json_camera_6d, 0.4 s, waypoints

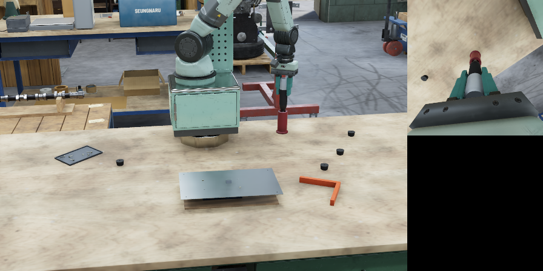R 315 -173 2174, 1 93 37, -91 -14 38, 31. Camera 838, -2 -93 -38
{"arm": {"position": [0.315, -0.173, 2.174], "rotation": [-0.409, 0.344, -0.845, -0.913, -0.140, 0.384], "gripper": 0.031}}

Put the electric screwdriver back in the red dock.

{"arm": {"position": [0.315, -0.166, 2.177], "rotation": [-0.408, 0.345, -0.845, -0.913, -0.140, 0.383], "gripper": 0.021}}
